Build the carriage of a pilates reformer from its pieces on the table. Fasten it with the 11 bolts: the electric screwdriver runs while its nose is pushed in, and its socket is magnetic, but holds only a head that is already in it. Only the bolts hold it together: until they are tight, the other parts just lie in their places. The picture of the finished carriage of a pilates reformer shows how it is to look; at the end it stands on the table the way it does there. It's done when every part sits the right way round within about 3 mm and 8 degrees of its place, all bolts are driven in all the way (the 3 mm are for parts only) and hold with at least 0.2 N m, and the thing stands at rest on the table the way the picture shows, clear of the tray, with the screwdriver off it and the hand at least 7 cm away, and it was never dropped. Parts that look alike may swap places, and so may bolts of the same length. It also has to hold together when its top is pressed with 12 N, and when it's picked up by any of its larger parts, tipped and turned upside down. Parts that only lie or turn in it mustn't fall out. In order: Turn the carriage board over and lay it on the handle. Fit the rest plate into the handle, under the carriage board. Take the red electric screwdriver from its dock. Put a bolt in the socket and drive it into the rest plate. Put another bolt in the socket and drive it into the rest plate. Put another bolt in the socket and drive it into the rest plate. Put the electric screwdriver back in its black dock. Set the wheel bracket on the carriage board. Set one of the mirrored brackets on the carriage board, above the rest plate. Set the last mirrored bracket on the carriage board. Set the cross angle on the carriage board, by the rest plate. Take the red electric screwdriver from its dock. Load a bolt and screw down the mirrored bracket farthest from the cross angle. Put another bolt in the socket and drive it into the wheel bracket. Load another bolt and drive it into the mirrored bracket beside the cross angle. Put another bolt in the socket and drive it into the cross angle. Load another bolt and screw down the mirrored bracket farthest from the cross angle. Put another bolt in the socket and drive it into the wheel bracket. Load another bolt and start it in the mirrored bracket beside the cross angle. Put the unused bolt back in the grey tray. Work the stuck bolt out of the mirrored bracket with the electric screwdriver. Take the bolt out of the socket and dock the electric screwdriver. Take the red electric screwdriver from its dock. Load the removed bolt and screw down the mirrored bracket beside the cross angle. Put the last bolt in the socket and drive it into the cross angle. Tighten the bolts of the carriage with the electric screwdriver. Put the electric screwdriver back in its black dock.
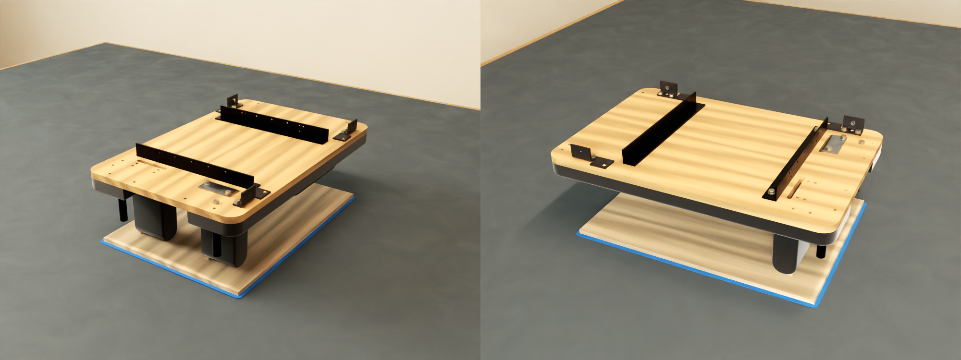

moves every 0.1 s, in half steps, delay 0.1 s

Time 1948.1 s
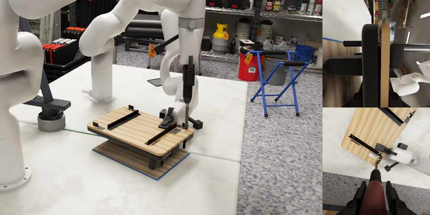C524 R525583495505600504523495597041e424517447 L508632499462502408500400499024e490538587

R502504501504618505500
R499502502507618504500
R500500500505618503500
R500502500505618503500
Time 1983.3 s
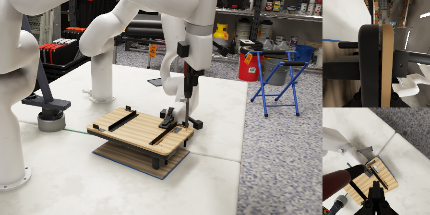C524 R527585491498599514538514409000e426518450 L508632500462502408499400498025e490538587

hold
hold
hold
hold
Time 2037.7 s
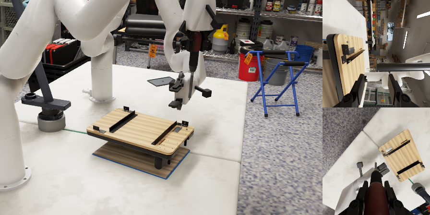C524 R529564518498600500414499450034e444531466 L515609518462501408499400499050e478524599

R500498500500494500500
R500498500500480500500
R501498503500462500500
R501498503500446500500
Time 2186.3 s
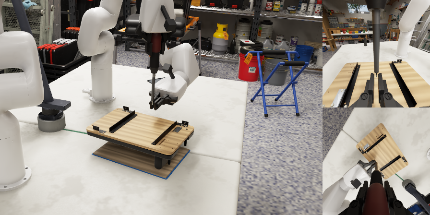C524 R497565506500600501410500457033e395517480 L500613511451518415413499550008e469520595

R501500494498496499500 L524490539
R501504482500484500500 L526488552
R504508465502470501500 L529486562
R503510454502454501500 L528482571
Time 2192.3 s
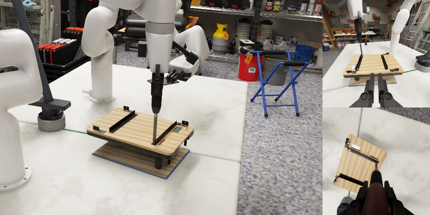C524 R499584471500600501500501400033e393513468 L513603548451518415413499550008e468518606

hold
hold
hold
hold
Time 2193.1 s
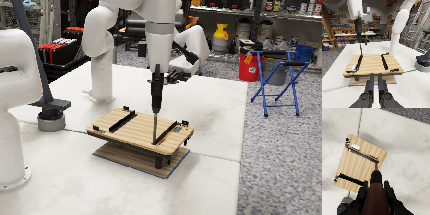C524 R499584471500600501500501400033e393513468 L513603548451518415413499550008e468518606

hold
hold
hold
hold
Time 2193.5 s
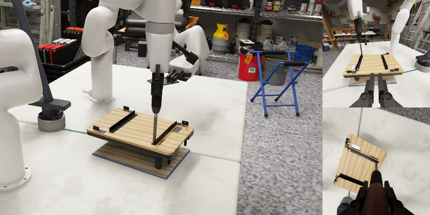C524 R499584471500600501500501400033e393513468 L513603548451518415413499550008e468518606

hold
hold
hold
hold
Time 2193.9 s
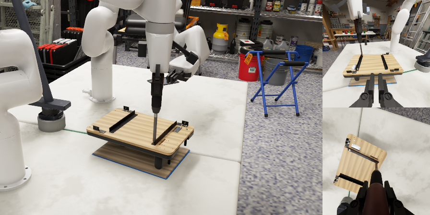C524 R499584471500600501500501400033e393513468 L513603548451518415413499550008e468518606

hold
hold
hold
hold
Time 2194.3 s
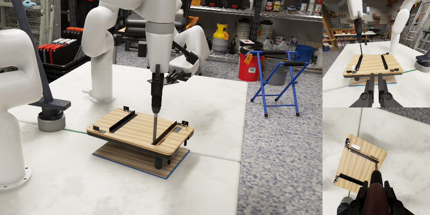C524 R499584471500600501500501400033e393513468 L513603548451518415413499550008e468518606

hold
hold
hold
hold
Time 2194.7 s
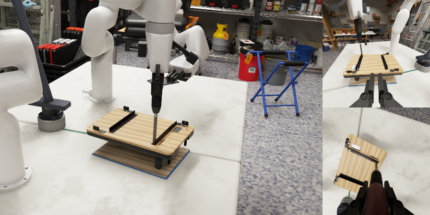C524 R499584471500600501500501400033e393513468 L513603548451518415413499550008e468518606

hold
hold
hold
hold
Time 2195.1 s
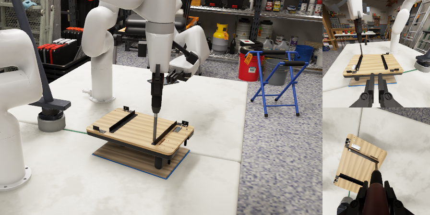C524 R499584471500600501500501400033e393513468 L513603548451518415413499550008e468518606

hold
hold
hold
hold
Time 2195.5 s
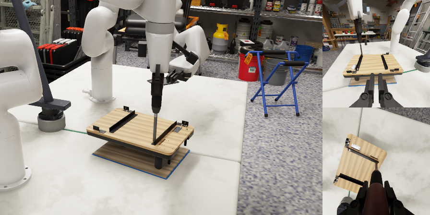C524 R499584471500600501500501400033e393513468 L513603548451518415413499550008e468518606

hold
hold
hold
hold
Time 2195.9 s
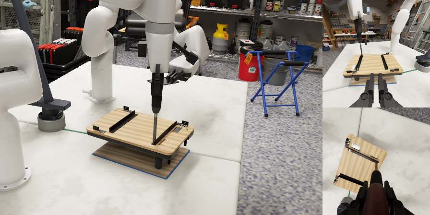C524 R499584471500600501500501400033e393513468 L513603548451518415413499550008e468518606

hold
hold
hold
hold
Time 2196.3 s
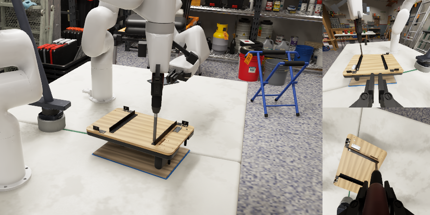C524 R499584471500600501500501400033e393513468 L513603548451518415413499550008e468518606

R500502500
R500504500
R500506500
R500508500
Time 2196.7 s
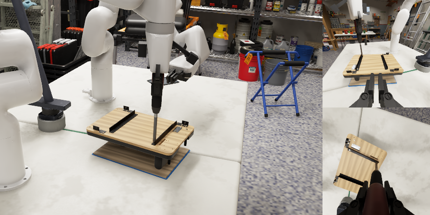C524 R499584471499600501500501400033e394513468 L513603548451518415413499550008e468518606

R500510500
R500510500
R500512500
hold
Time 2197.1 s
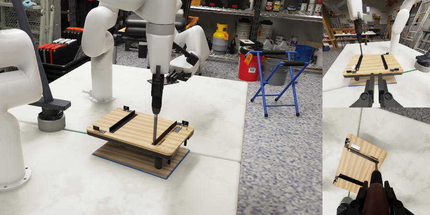C524 R500585471499600501500501400033e394513468 L513603548451518415413499550008e468518606

R498512499
hold
R497510501
hold
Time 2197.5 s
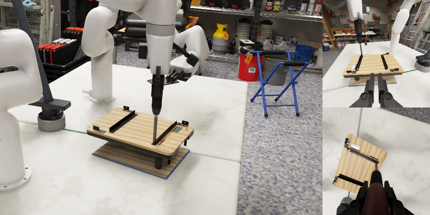C524 R500585471499600501500501400033e394513468 L513603548451518415413499550008e468518606

hold
hold
hold
hold
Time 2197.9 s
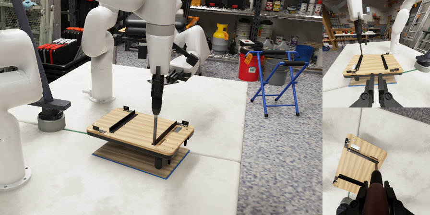C524 R500585471500600501500501400033e394513468 L513603548451518415413499550008e468518606

hold
hold
hold
hold
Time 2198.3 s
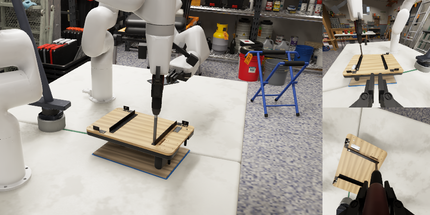C524 R500585471500600501500501400033e394513468 L513603548451518415413499550008e468518606

hold
hold
hold
hold
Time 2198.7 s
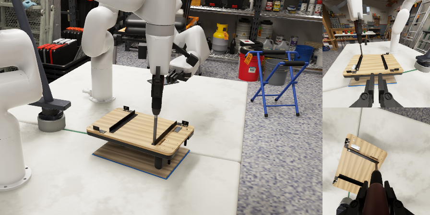C524 R500585471500600501500501400033e394513468 L513603548451518415413499550008e468518606

hold
hold
hold
hold
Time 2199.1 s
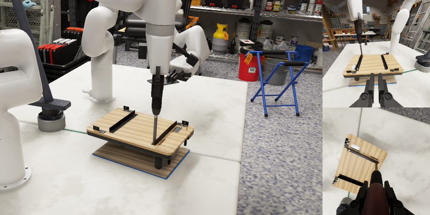C524 R500585471500600501500501400033e394513468 L513603548451518415413499550008e468518606

R498510499
R498512499
hold
R497512501
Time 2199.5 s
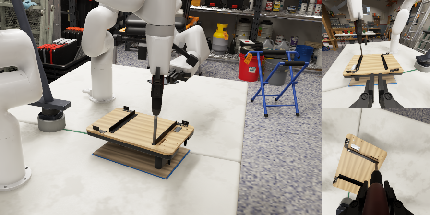C524 R500586471500600501500501400033e394513468 L513603548451518415413499550008e468518606

hold
hold
hold
hold
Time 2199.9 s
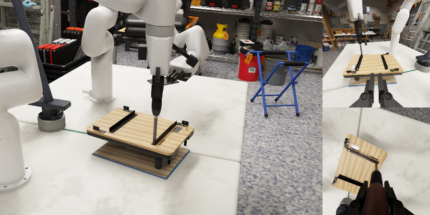C524 R500586471500600501500501400033e394513468 L513603548451518415413499550008e468518606

R498512499500500500500
hold
hold
hold
